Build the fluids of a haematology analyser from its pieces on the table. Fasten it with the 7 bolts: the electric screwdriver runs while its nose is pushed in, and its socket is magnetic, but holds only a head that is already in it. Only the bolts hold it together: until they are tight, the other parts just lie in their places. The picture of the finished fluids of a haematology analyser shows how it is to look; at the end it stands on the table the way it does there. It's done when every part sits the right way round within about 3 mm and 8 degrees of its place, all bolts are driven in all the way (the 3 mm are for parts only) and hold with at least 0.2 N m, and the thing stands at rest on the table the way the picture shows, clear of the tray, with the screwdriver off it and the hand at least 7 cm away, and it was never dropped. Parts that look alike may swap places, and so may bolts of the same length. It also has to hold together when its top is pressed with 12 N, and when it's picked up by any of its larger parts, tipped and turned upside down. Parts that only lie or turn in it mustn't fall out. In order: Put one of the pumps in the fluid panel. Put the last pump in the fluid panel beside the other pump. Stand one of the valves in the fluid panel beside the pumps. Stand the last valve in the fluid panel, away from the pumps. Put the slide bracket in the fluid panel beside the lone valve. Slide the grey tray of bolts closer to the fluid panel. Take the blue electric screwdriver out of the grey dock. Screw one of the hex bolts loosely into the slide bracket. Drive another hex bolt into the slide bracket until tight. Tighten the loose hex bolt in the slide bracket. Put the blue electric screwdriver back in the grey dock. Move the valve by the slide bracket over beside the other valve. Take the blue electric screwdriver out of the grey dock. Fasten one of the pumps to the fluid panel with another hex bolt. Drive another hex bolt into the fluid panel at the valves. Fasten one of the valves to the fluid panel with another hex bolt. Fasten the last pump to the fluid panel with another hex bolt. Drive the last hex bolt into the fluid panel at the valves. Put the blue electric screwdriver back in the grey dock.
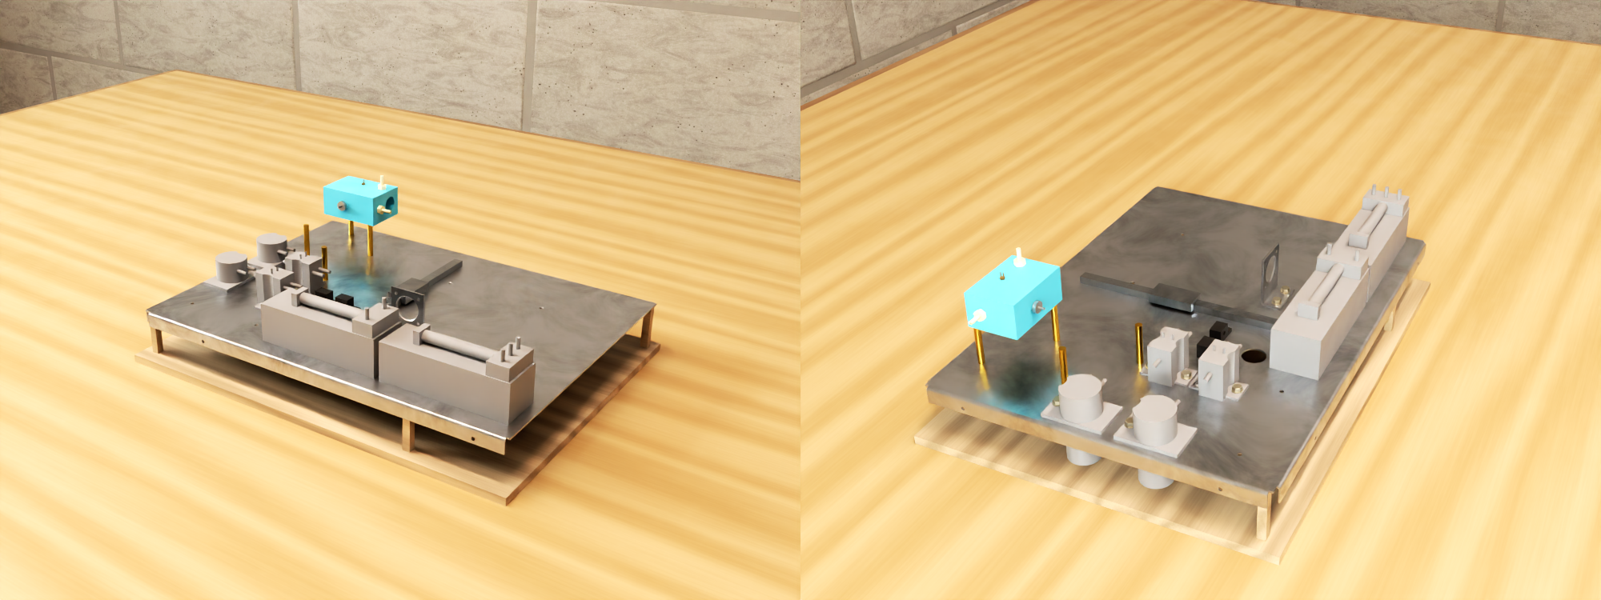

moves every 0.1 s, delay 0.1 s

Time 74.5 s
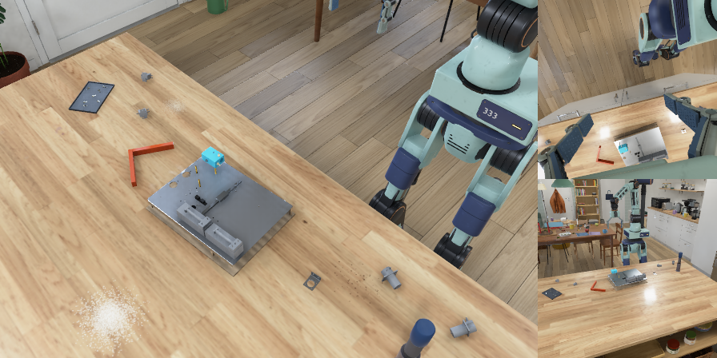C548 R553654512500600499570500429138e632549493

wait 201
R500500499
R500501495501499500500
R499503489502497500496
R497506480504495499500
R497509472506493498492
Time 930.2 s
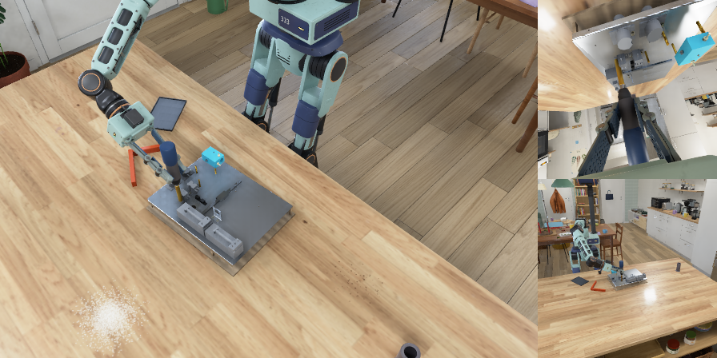C548 R441711438568546443564501577029e437637542

hold
hold
hold
hold
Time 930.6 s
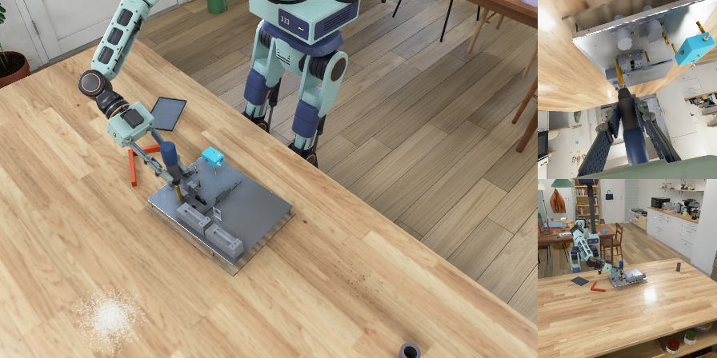C548 R441712438568547443564501577029e437637542

hold
hold
hold
R499505500
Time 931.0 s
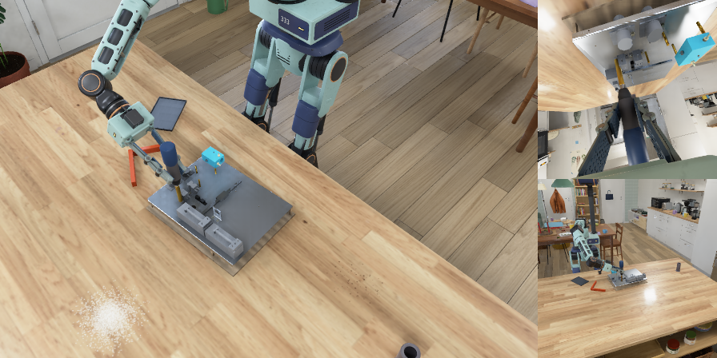C548 R441712438568547444563501578029e437637541

hold
hold
hold
hold
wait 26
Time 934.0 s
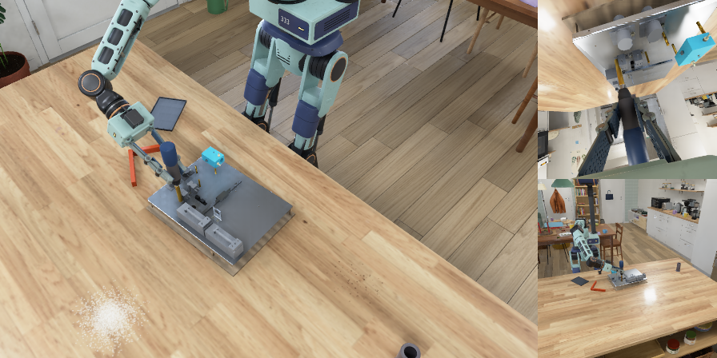C548 R441712438568547443564501577029e437637542

hold
hold
hold
hold
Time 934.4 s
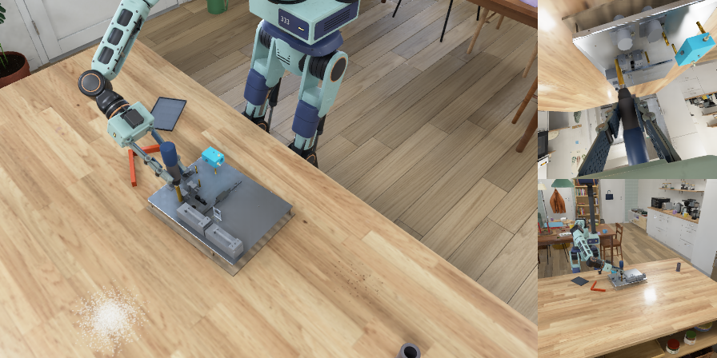C548 R441712438568547443564501577029e437637542

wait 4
R499504500
R500501500
R500497500
R500492500
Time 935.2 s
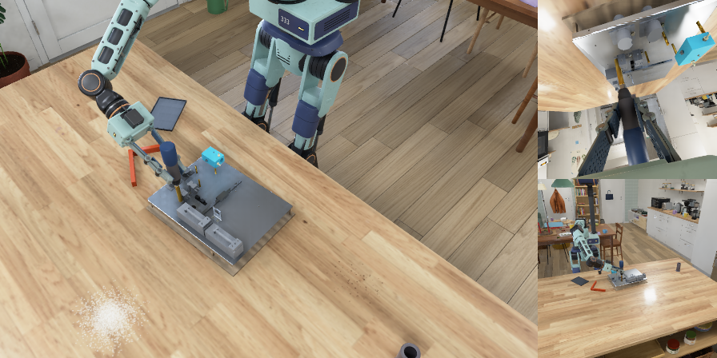C548 R441711438568547443564501577029e437635542

R499487500
R499476501
R501471501
R502468500
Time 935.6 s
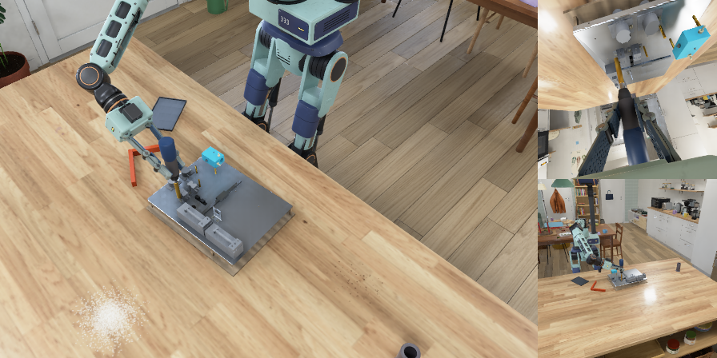C548 R441704439567548443564501577029e436628544

R501466500500499499500
R501469501
R500473501
R500481500
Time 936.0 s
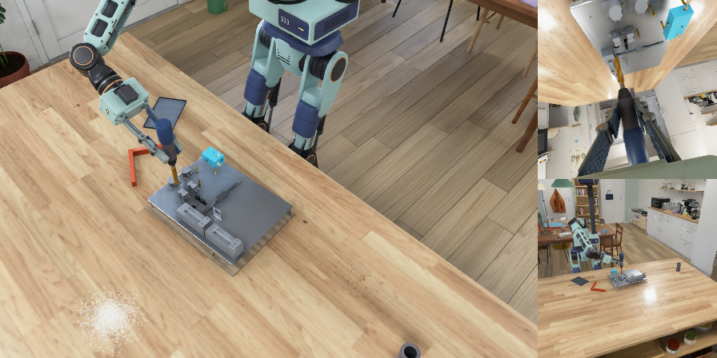C548 R442691439568548444564501577029e437620545

R500489500
R500496500
hold
hold
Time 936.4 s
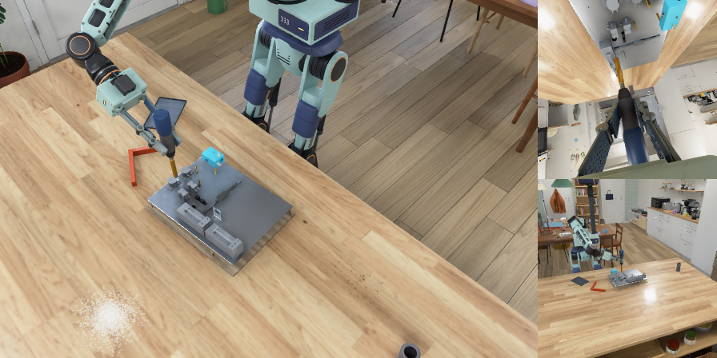C548 R442687439568548444563501577029e437618546

R500499500
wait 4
B500502500
B500505500
B500509500
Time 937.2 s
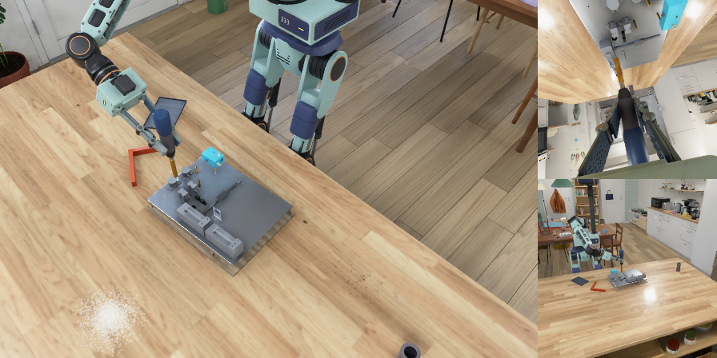C548 R442687438568547444563501577029e438618545

B500513500
B500517500
R500499500 B500520500
B500524499
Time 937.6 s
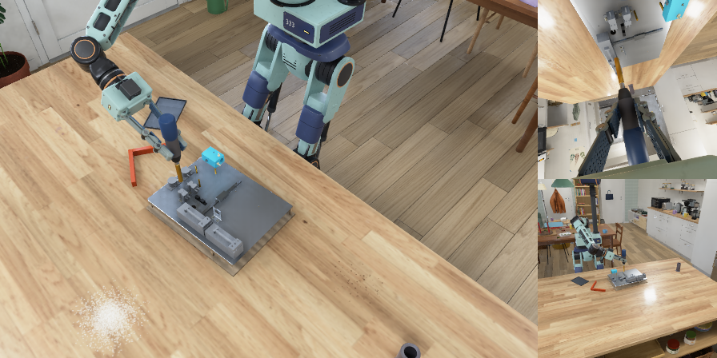C548 R446687434568547444563501577029e441618542

B500527499
B500529500
B500531500
B500534500
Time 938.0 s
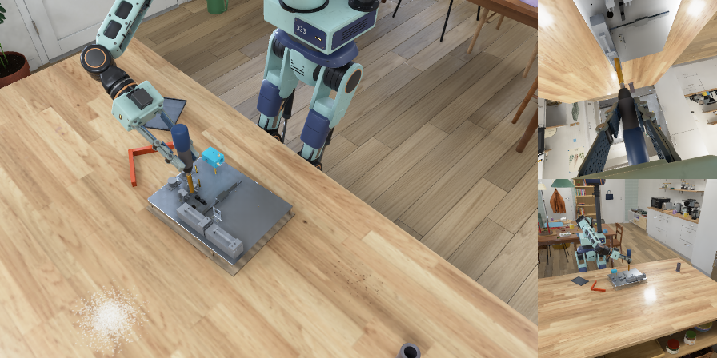C548 R456687424568547444564501577029e452618531

B500535499
B500536499
B500537500
B501539500
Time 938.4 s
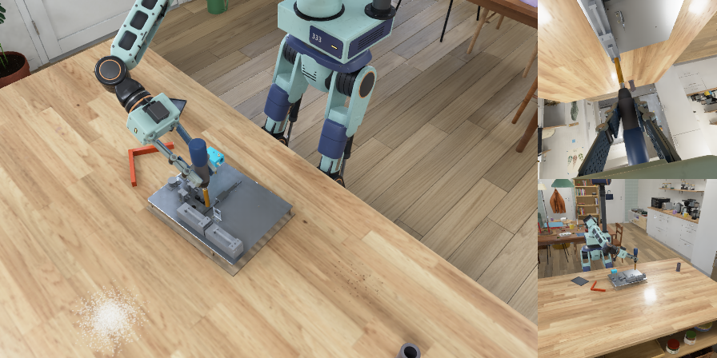C548 R466687413568547444564501577029e463618520

B501538499
B500538499
B500537500
B500536500
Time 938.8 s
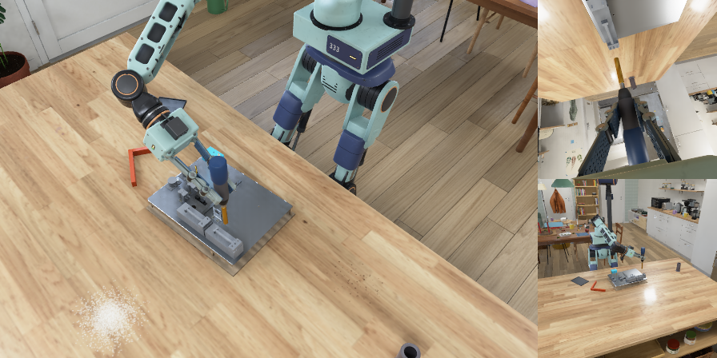C548 R478687401568547444564501577029e474618508

B500534499
B500532499
B500530500
B500528500
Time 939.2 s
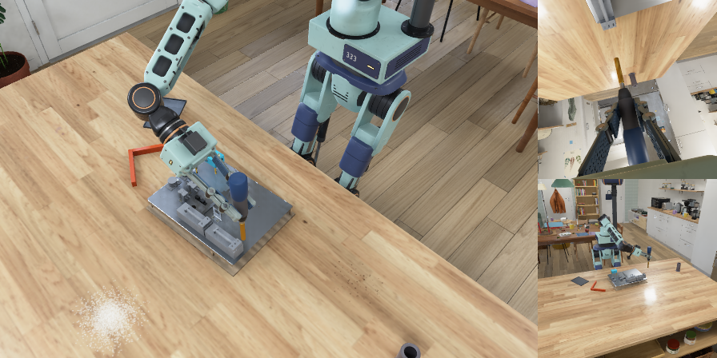C548 R488687391567548444564501577029e484618498

B500525500
B500521500
B500518500
B500515500
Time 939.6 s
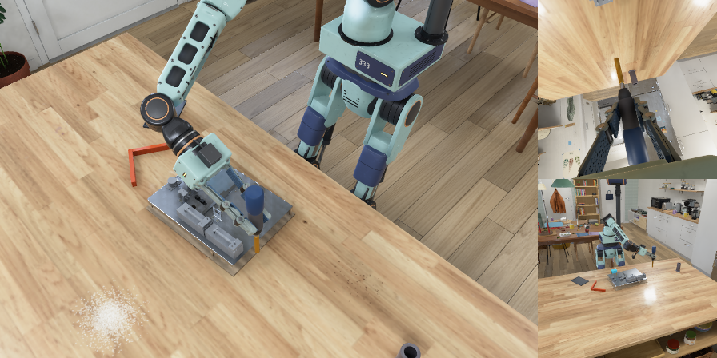C548 R494687384567548444564501577029e491618491

B500511500
B500507500
hold
hold
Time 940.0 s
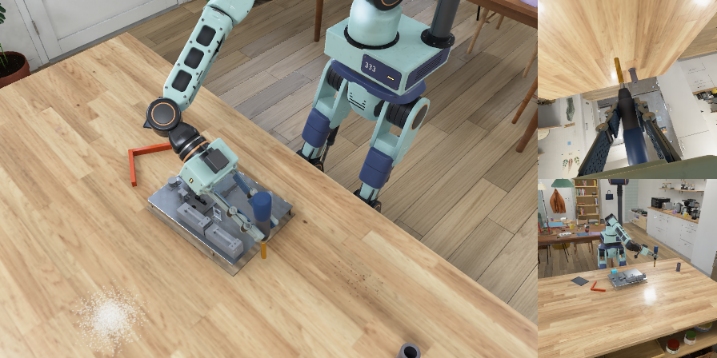C548 R497687381567548444564501577029e493618488

hold
hold
hold
hold
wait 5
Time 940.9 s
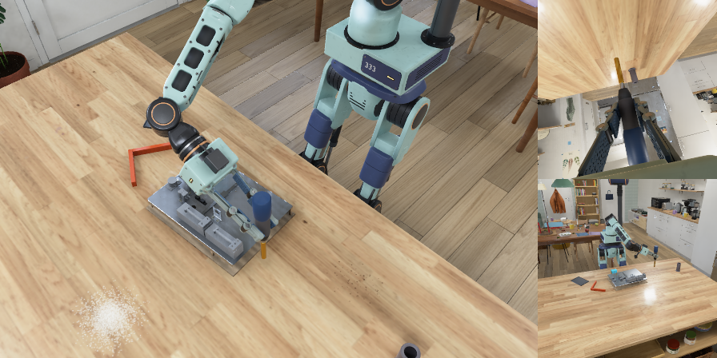C548 R497687381567548444564501577029e493618488

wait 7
R501499500
R505500498502502500500
R511500494505504501500
R518500490508507502500
R526501485511510502500
